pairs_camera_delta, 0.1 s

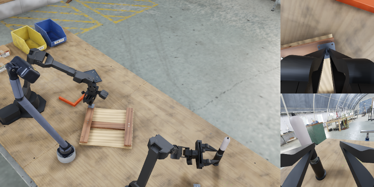R 403 333 1426, 99 13 7, -6 80 -60, 54. L -319 69 1741, -10 72 69, 30 -64 71, 7. Camera 1339, 10 -72 -69

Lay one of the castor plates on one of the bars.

R: position x=+8 y=+34 z=-31 rotation rx=+8.1 ry=+7.7 rz=+11.3 | L: position x=-3 y=+2 z=+3 grip=-7
